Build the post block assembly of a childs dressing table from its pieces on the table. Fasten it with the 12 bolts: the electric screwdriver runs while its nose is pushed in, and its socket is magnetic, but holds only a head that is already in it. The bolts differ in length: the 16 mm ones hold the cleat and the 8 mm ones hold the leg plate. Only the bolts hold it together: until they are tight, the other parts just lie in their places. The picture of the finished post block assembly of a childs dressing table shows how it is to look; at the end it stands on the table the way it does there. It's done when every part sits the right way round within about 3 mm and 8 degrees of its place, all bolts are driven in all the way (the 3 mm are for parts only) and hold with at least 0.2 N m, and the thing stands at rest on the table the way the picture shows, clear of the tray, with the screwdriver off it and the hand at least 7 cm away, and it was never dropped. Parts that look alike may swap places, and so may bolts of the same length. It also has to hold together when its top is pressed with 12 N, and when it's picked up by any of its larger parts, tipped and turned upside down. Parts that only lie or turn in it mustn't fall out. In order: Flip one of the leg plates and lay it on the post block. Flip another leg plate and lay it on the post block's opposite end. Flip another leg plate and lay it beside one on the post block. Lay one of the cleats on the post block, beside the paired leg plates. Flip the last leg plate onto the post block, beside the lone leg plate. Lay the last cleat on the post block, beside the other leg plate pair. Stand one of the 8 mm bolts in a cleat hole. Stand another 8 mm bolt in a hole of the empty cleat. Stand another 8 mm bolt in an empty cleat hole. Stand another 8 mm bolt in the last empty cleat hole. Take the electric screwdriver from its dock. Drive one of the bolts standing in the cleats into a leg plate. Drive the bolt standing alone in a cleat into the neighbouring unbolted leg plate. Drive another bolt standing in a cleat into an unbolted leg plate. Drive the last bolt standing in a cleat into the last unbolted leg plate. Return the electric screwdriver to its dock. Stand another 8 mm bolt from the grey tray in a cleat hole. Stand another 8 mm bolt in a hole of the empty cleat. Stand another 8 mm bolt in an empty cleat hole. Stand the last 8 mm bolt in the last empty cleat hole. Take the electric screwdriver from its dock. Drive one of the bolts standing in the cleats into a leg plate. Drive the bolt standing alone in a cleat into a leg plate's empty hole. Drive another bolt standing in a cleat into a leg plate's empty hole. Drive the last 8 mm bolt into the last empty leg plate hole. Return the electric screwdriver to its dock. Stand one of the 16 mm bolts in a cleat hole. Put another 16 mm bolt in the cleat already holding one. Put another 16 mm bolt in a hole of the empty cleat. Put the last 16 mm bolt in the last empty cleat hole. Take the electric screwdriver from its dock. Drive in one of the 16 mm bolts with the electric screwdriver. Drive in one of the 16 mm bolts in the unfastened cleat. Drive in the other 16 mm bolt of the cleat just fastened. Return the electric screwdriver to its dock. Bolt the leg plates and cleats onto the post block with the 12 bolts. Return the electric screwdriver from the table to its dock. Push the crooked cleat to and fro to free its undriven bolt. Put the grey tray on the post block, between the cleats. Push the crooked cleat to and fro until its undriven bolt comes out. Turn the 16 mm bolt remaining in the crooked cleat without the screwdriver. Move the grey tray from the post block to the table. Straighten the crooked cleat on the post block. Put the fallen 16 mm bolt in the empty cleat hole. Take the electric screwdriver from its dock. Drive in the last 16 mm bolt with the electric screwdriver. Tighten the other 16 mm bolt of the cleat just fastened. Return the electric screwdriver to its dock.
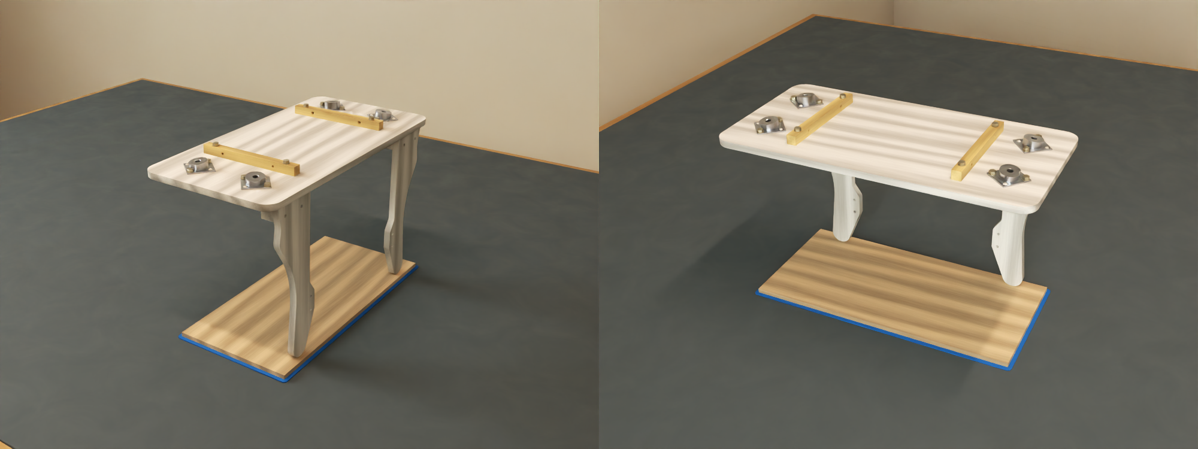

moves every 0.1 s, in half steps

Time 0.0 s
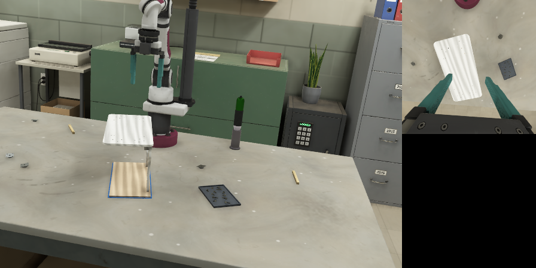C519 R460582613500600500598500481080

hold
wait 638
R504506499503496500500
R510514497507492502500
R521524495512488503500
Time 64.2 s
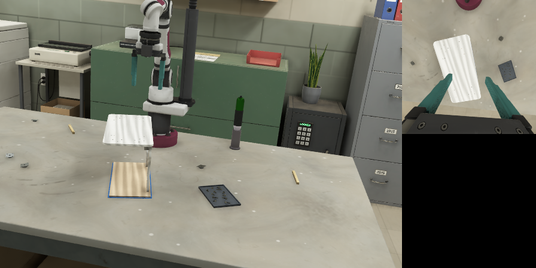C519 R461584613499600502599502484080

R529532496517482502500
R538540497521478505500
R546548498524474505462
R549552499524472505500
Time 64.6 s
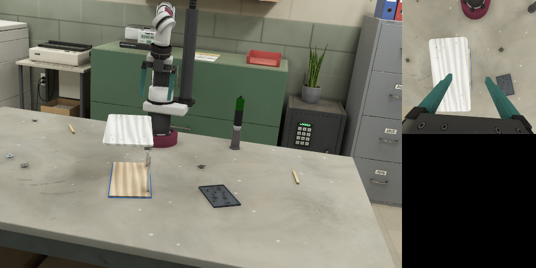C519 R468592613494598517600507500080

R549552499524472505500
R547550500524474505500
R547550503525474507500
R549554509525474507500
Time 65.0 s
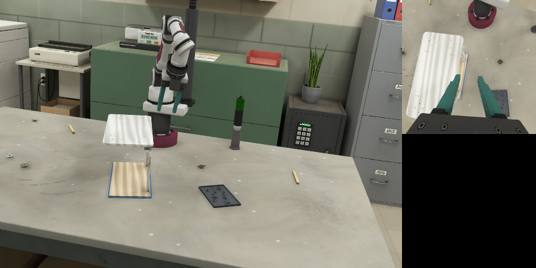C519 R480604613482592534597510524042

R551556512525474507500
R554558515525474507500
R555558517523474508500
R554558522523474508500
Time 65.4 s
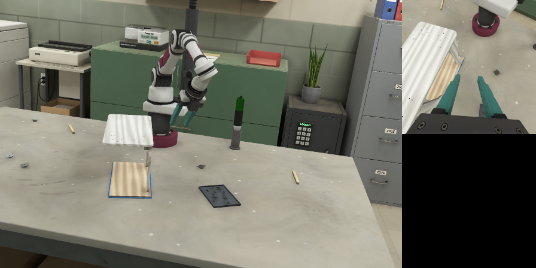C519 R491616616469584545590510543042

R555558527524474509500
R554560532524474509500
R553560535524474509500
R553562541523474511500
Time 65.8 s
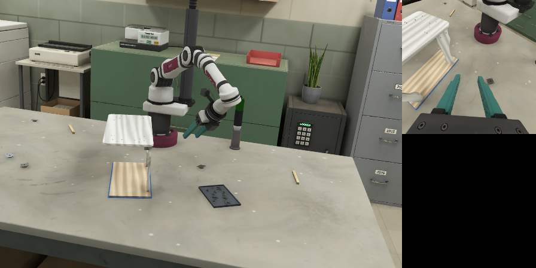C519 R501627622455573551580508559042

R553566545523474511500
R549566549523476511500
R545568551521476512500
R539568549520478513500
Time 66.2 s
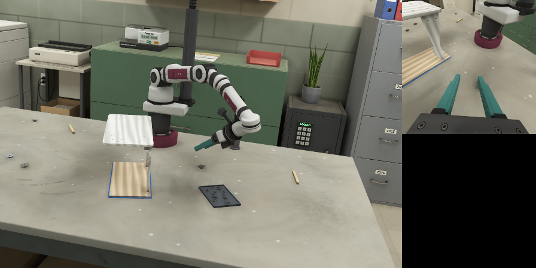C519 R512643634437558552565503576042

R532566546516482511500
R525558537512488506500
R516548525508492504500
R507536512504496502500
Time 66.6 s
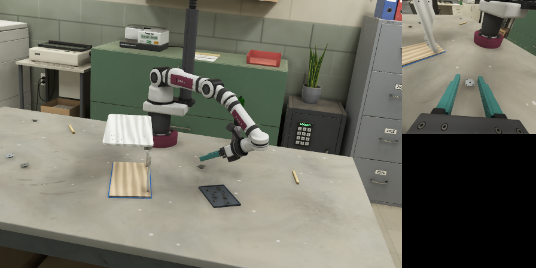C519 R516654641429549551558500581042

R504522505
hold
R502502499
hold
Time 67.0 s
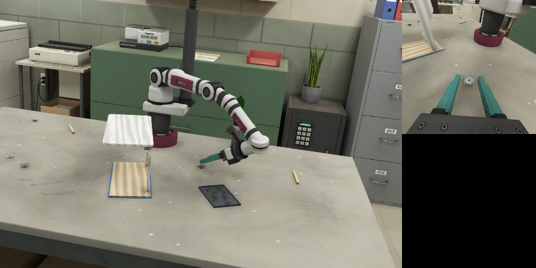C519 R517656641429550551558500581042

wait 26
R500500500500500500495
R498504501
R496510505
R493516508
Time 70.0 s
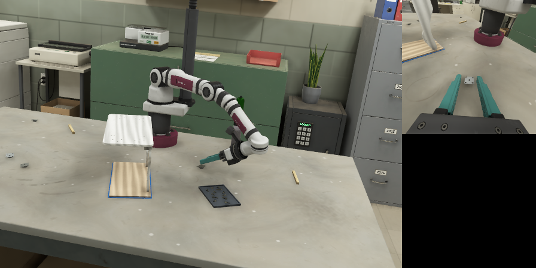C519 R516657641430550551558500581037

R490522510
R492526509
R494524509
R498518507
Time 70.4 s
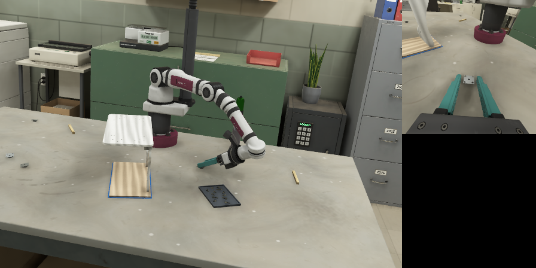C519 R514662644429550551558500581037

R498510501
hold
hold
R500500500500500500487
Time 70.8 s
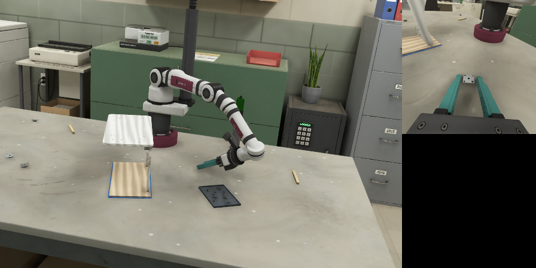C519 R514663644429550551558500581037

hold
hold
hold
hold
R500500500500500500496
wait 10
R500498500
R500492500
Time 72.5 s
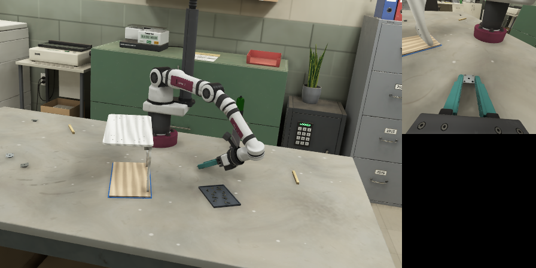C519 R514663644429550551558500581027

R500486500498500501500
R498480497495502504500
R496476495490502507500
R494478492484504512500
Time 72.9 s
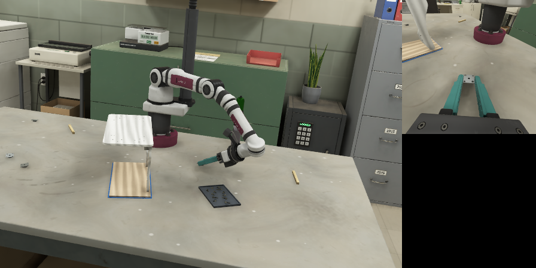C519 R514659643429550549559505581027

R492482489478506514500
R488488487473508517500
R486492485469508518500
R487494482469508518500
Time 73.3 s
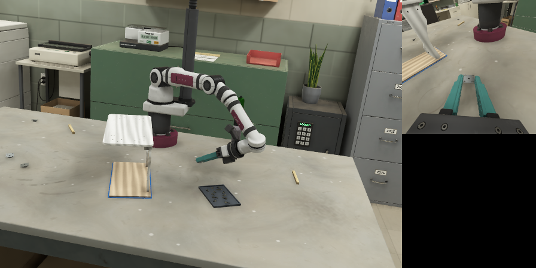C519 R512657640426551543561526574027

R490494483468508517500
R490494483468508517500
R490494483466508515500
R490496483468508514500
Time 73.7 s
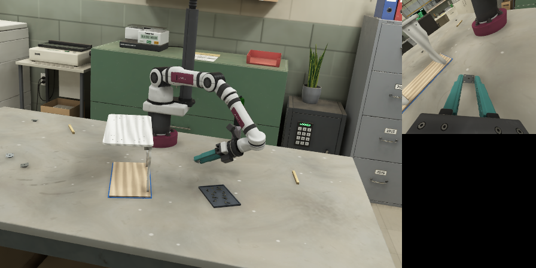C519 R509655637422551536561550561027

R490496483467508512500
R491494484465508513500
R492494483465508513500
R494496482466508511500
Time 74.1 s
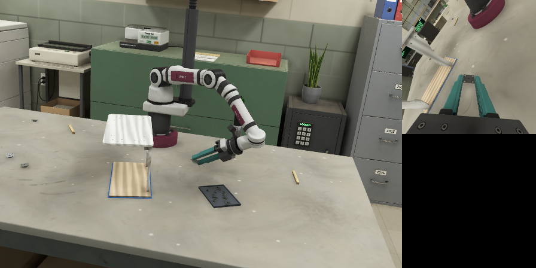C519 R508654634420552529559567545027

R494498482466510511500
R494496482464510509500
R493498480464508509500
R494498482466508508500
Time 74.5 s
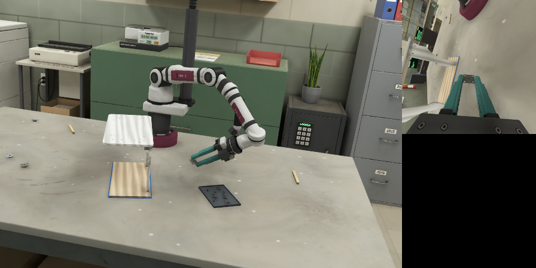C519 R506654630418553521557579522027

R494498482465510506500
R496498481464510505500
R497498482464510505500
R498500484465510506500
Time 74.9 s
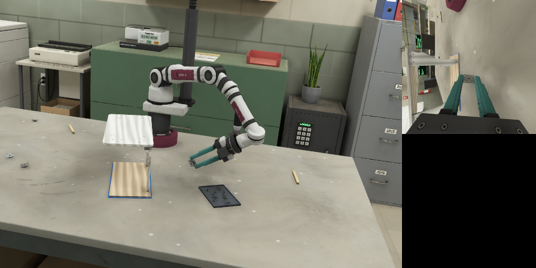C519 R505653626417554511553584493027

R497500482465510503500
R496500481465508503500
R496502481464508502500
R497502482464510502500
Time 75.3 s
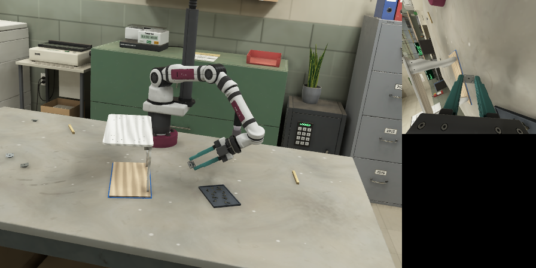C519 R505654622416554503550580468027

R500502483463510500500
R500502483464510499500
R500502483464510499500
R500502483463510497500
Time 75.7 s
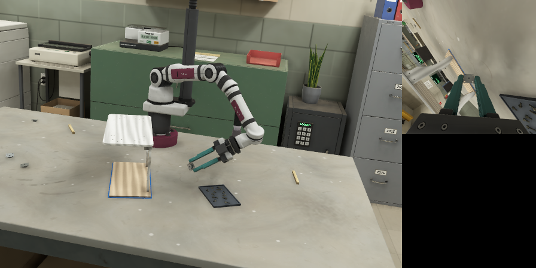C519 R504654618416554496547569444027

R500504483465510496500
R502504483465510496500
R502506483464510495500
R502506483464510495500
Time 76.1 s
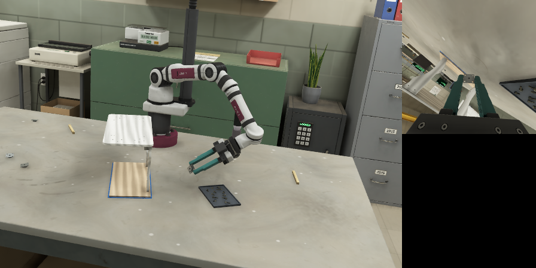C519 R505655615417554487544550425027

R501506484465510493500
R502506486464510492500
R504506485466510491500
R504508485466510491500
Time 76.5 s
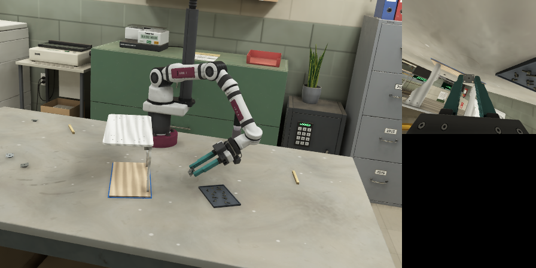C519 R505657611419555479540526412027

R504508485467510489500
R504510489471510491500
R504514492477508492500
R504520495484504495500
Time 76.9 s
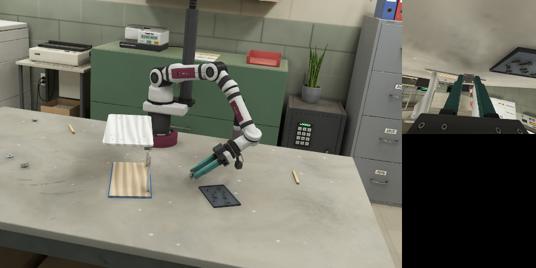C519 R506659609421555473535504406027

R502520496492502496500
R500518497
R500514500499500498500
hold
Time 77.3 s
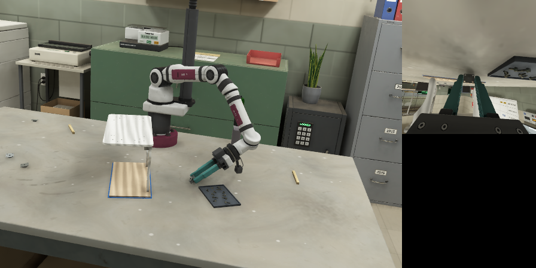C519 R506663608422556472534500406027

R500502500
R500502500
R500502500500500500514
R500502500500500500511
hold
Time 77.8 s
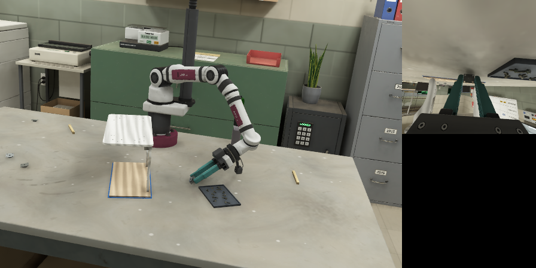C519 R506663609422555472534500406027

hold
hold
hold
hold
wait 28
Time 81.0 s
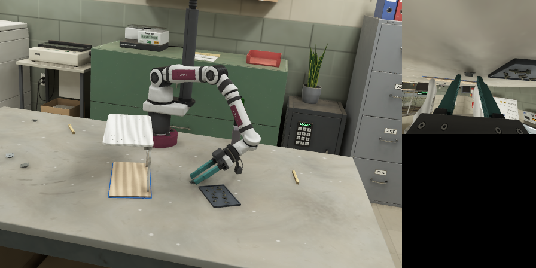C519 R506663608422556472534500406038

R500496500
R500490500
R498482501503502498500
R497478502508502494500
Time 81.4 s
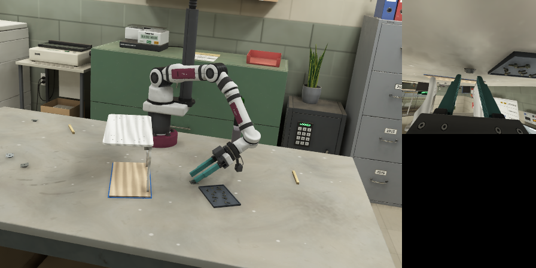C519 R506660609422557473533501406038

R494476505512502489500
R492476506517502482494
R493478508521504477500
R495484506523504473500
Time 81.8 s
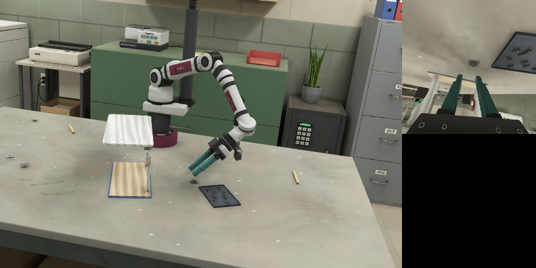C519 R505656610431570482533508406032

R498488507520504470500
R502488506518504467500
R505490504517502465500
R507492502515502464500
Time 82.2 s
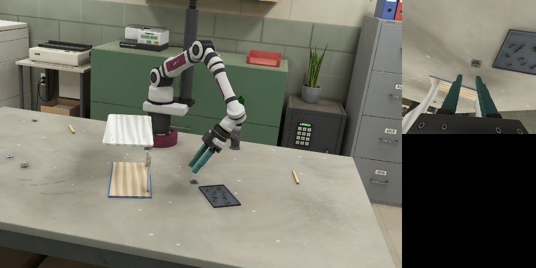C519 R505654611449586494534513407032

R508494501513502463500
R509496498510502463500
R509498496507502462500
R509500496504502462500
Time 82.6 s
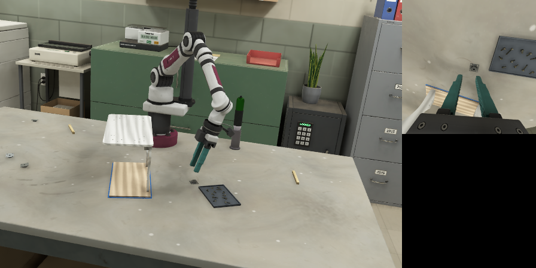C519 R507653611474597501536510407032

R506506495501504464500
R502510493499504466500
R500516493497504472500
R498520494497504480500
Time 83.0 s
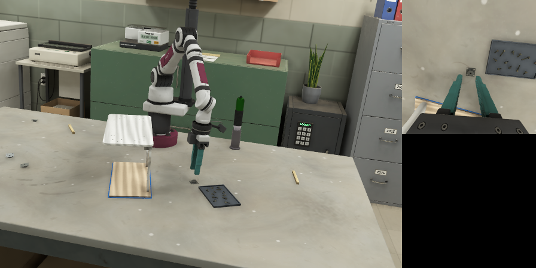C519 R507656610496600500535502406032

R496520495499504488500
R498518497499502496500
R500512500
hold
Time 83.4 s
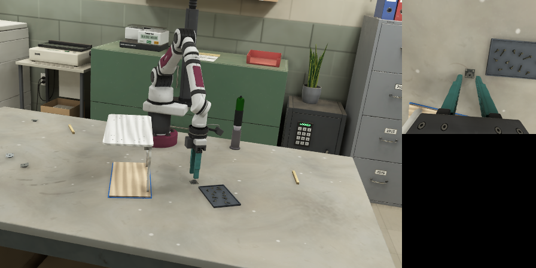C519 R507659609500600500534500406032

R500500500
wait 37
R500500500500500500494
R500502500
R500506500
R502510499
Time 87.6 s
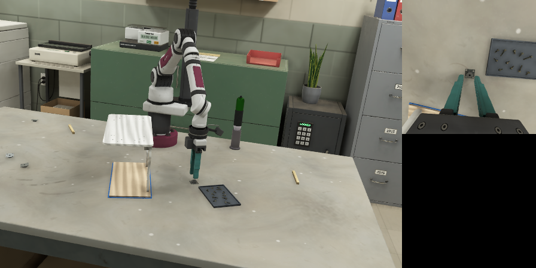C519 R507660609500600500534500406026

R502514499
R502518499
R502520499
R502516499
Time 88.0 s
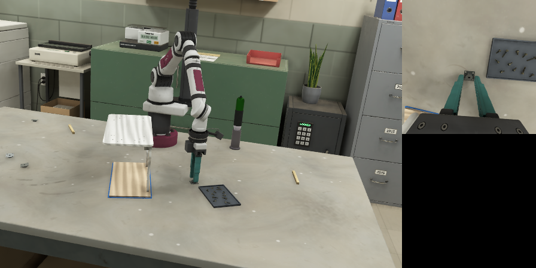C519 R508663609499600500534500406026

R503510500
hold
R500502500
R500500500500500500487
R500500500
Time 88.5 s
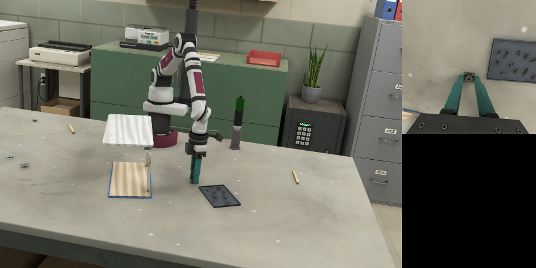C519 R508665609499600500534500406026

hold
hold
R500500500500500500492
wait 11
R500496500
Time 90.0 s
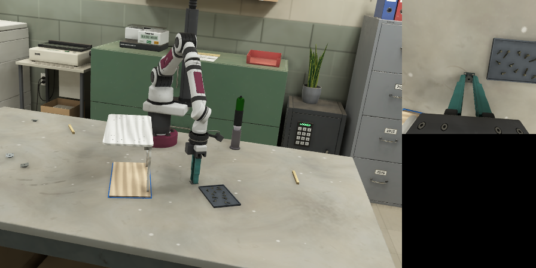C519 R508665609499600500534500406017

R500490500
R499478498499500498500
R498464494497502500500
R494444489496506498500
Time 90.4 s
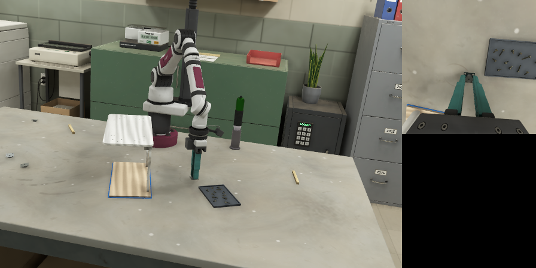C519 R508659608500600499533499406017

R490428483493508498500
R482416476490510497500
R476408468488512497500
R471404464486516495500
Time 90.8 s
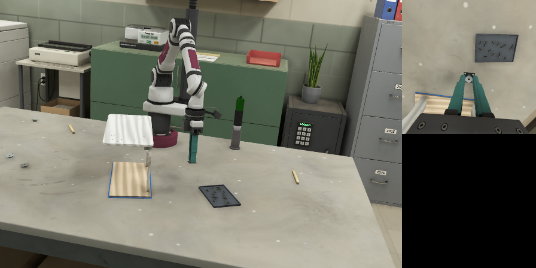C519 R504640603503599490525490404017

R467404465485518494500
R463406467484518495500
R462408469485518496500
R454412475488520497500
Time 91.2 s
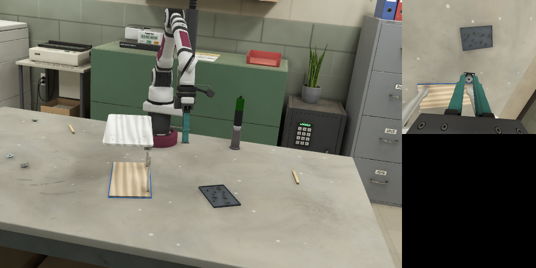C519 R496621596505598479512479403017

R443416480488524497500
R433424487490526497500
R424436494493528498500
R415450506497530500500
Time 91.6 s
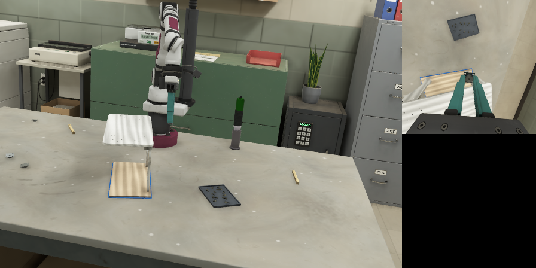C519 R481606594504596472492472404017

R408464521500532500500
R406478535506532501500
R406490548510532500500
R409500555513532500500
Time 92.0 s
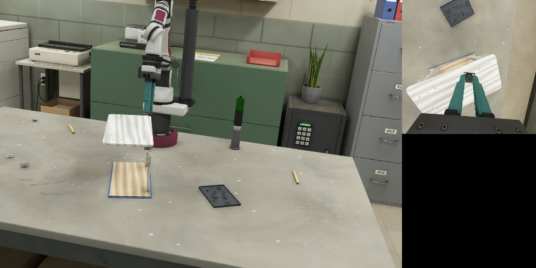C519 R462602602499597475470476408017

R413508564516534498500
R419514572518534497500
R428518581520532497500
R436522585520530497500
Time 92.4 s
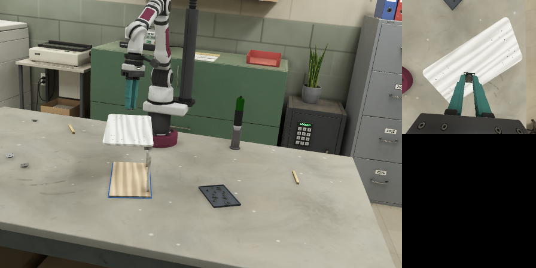C519 R446604617497599487449487415017

R447524587522530496500
R458528578519526496500
R470532564516522498500
R482534543512514499500
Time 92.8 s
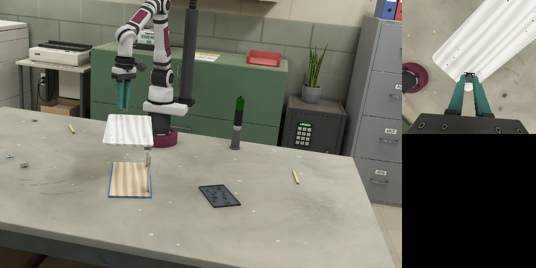C519 R438610631499600498435498424017

R491532524509508498500
R496526511
R497516502
R498510501
